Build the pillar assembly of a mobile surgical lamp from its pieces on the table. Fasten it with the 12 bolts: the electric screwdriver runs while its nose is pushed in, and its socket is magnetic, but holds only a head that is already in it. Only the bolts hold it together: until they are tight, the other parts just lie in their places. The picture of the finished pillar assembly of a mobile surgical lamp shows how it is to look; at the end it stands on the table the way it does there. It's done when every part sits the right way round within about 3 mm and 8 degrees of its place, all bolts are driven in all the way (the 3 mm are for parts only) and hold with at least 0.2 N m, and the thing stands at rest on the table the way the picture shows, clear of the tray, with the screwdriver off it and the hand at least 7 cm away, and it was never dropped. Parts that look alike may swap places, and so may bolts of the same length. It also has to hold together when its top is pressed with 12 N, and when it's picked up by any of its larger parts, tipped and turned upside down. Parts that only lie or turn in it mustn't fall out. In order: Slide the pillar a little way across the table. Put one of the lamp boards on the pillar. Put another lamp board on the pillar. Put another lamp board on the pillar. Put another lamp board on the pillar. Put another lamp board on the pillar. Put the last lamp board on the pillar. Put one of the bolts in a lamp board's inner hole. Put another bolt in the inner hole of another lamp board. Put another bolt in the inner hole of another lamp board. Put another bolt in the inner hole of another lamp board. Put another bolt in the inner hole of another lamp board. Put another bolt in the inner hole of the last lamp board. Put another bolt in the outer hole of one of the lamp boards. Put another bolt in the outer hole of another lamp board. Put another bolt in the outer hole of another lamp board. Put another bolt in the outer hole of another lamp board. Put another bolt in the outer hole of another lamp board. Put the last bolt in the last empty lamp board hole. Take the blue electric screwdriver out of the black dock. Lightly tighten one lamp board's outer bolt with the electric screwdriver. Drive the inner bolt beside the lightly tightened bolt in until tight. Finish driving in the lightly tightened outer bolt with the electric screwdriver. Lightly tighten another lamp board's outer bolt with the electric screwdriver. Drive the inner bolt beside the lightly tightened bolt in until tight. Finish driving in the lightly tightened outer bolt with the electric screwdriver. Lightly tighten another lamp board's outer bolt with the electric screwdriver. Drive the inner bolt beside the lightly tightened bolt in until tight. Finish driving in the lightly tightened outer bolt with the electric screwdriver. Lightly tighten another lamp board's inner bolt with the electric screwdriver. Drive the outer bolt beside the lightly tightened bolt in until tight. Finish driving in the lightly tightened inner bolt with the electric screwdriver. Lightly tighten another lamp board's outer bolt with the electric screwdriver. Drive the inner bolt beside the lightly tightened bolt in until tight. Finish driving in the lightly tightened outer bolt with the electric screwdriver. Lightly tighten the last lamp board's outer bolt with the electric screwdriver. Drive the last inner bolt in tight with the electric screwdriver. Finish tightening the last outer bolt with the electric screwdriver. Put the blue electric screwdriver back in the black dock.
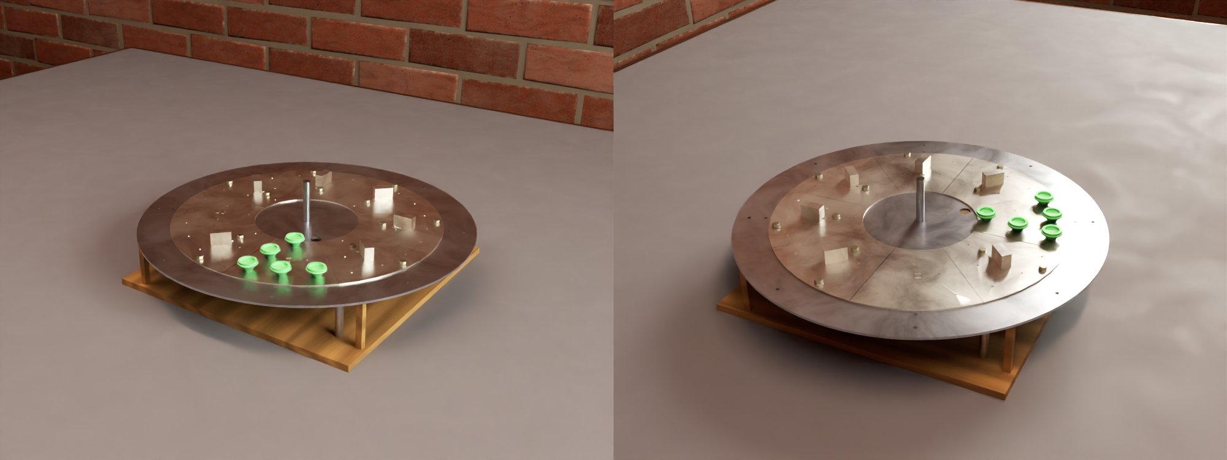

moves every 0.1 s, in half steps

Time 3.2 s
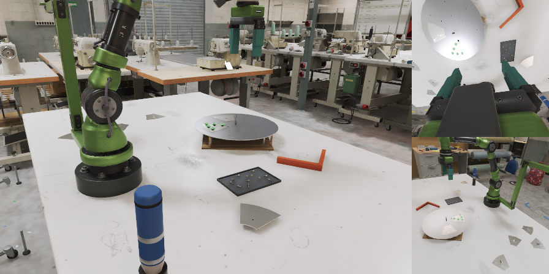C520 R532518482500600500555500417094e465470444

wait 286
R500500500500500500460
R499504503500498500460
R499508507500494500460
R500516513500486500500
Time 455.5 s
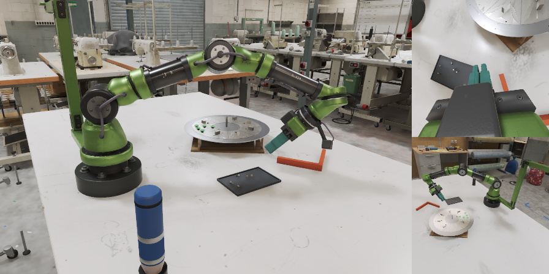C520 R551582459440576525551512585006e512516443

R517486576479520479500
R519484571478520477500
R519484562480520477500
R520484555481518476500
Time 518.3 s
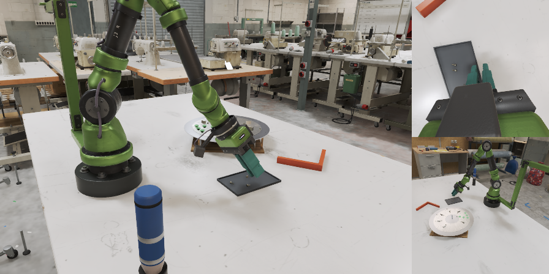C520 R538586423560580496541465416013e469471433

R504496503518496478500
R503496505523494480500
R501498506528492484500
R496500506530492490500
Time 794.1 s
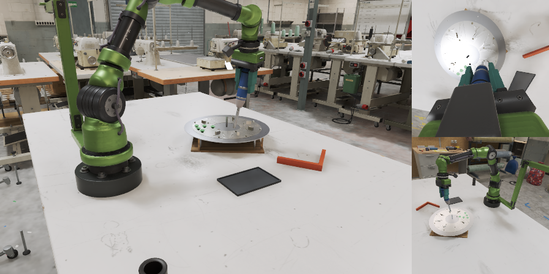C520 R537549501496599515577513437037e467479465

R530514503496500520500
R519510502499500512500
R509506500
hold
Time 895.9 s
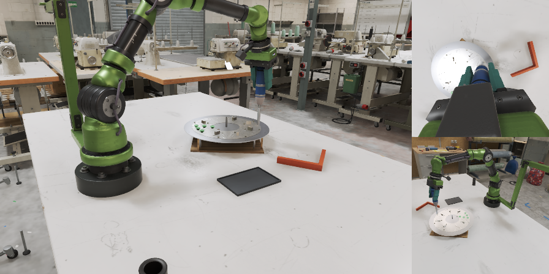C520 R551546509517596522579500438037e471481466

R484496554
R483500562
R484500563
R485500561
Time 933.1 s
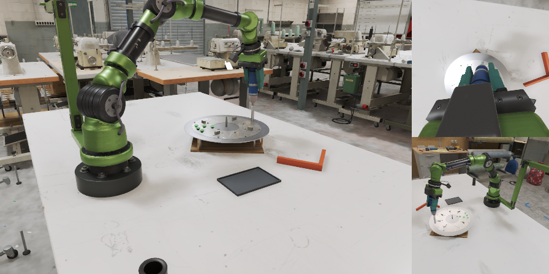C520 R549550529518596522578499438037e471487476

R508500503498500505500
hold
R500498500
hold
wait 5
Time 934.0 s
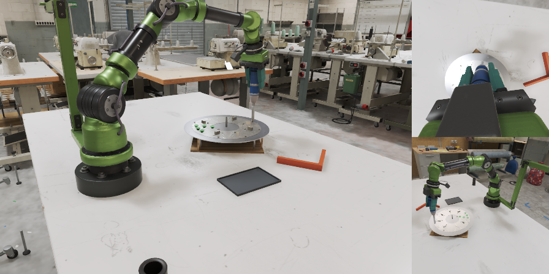C520 R549550529517596521578500438037e473489476

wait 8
R500500500
R500504500
R500506500
R500510500
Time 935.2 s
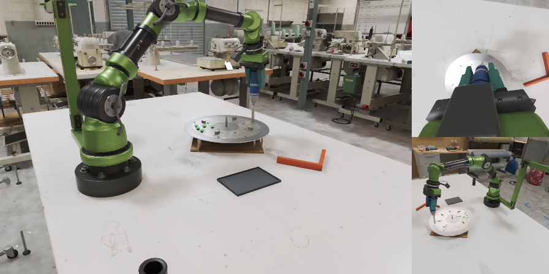C520 R549550529517596521578500438037e473489476

R500512500
R500512500
R500512500
hold
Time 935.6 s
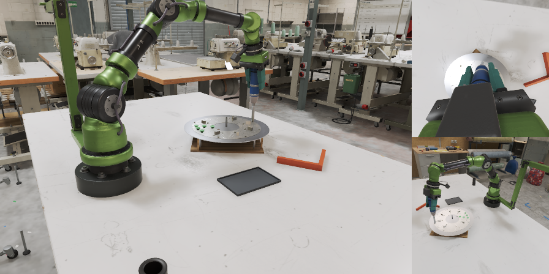C520 R549551529517596521578500438037e473489476

hold
hold
hold
hold
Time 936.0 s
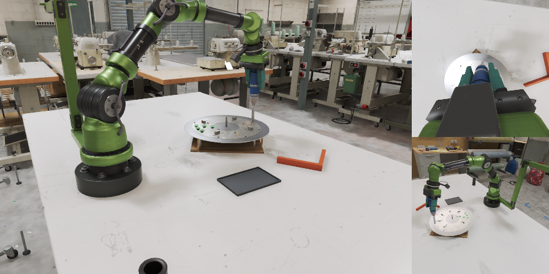C520 R549551529517596521578500438037e473489476

hold
hold
hold
hold
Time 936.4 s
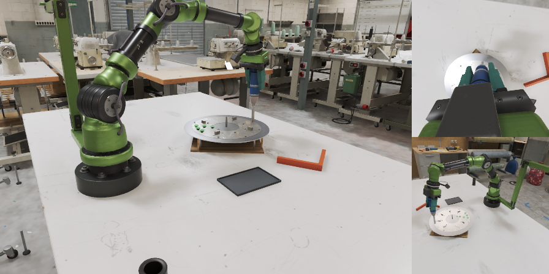C520 R549551529517596521578500438037e473489476

hold
hold
hold
hold
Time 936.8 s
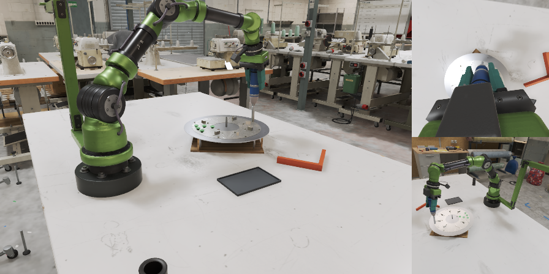C520 R549551529517596521578500438037e473489476

hold
hold
hold
hold
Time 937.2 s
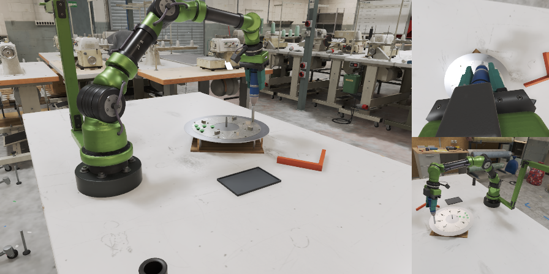C520 R549551529517596521578500438037e473489476

hold
hold
hold
hold
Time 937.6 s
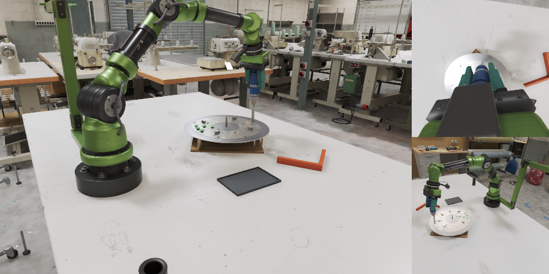C520 R549551529517596521578500438037e473489476

hold
R500510500
hold
R500510500
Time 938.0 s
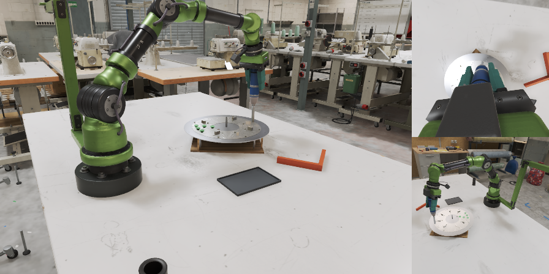C520 R549551529517596521578500438037e473489476

R500510500
hold
R500510500
hold
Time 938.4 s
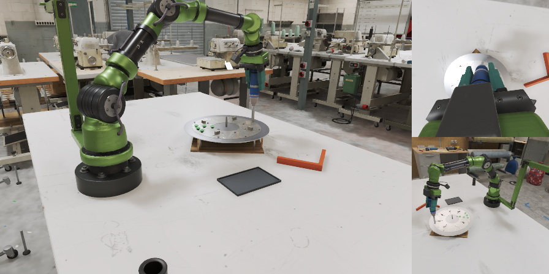C520 R549552529517596521579500438037e473489476

R498512501
hold
hold
hold
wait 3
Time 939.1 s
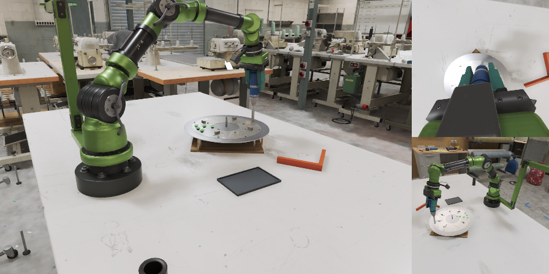C520 R549552529517596521578500438037e473489477

hold
hold
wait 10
R500508500
R500502500
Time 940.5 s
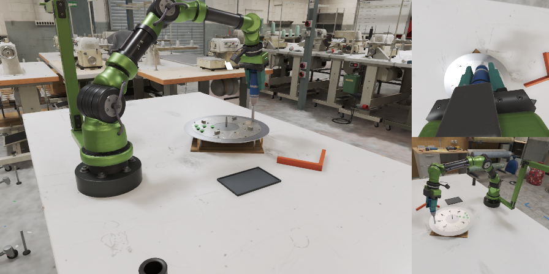C520 R549551529517596521578500438037e473489477

R500496500
hold
R500498500
R500496500
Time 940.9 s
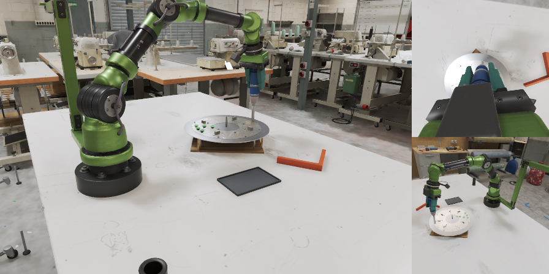C520 R549551529517596521578500438037e473489476

hold
R498494501
hold
R498492501
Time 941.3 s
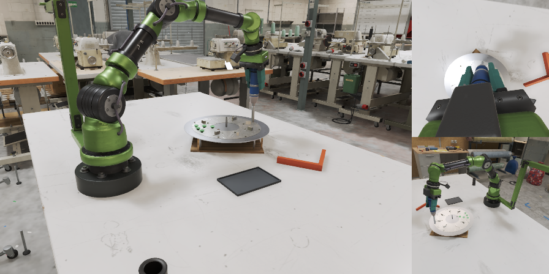C520 R549551529517596521578499438037e473489476

R501492502
hold
R502494499
R499498498
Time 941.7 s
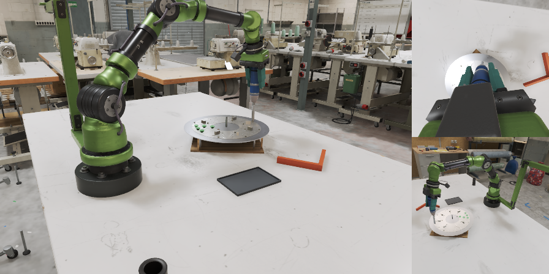C520 R550550529517596521578500438037e473489476

R497500499
R498498501
R500496500
R501496497
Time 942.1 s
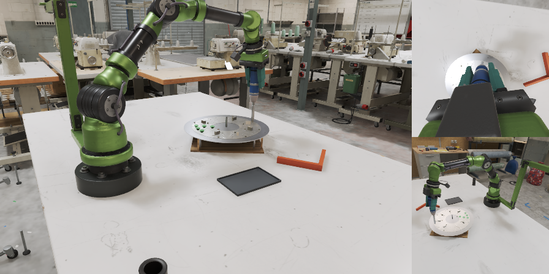C520 R549550529517596521578500438037e473489476

R501496497
hold
hold
hold
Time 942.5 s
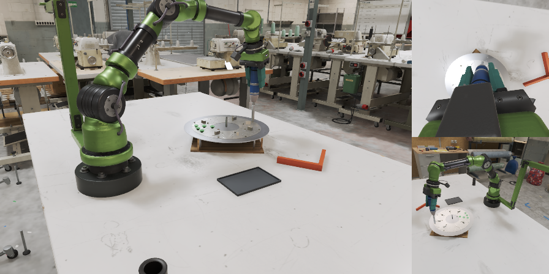C520 R549550529517596521578500438037e473489476

hold
hold
hold
hold
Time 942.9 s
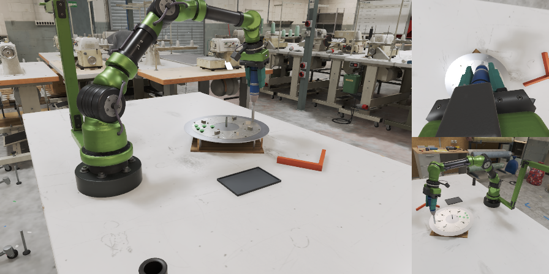C520 R549550529517596521578500438037e473489476

hold
hold
hold
hold
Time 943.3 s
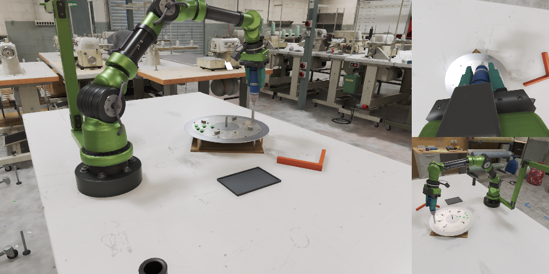C520 R549550529517596521578500438037e473489476

hold
hold
hold
hold
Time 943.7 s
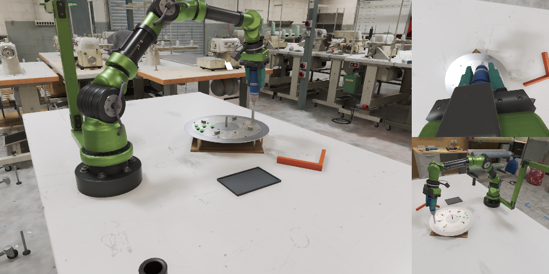C520 R549550529517596521578500438037e473489476

hold
R500494500
R498488501
R493482495
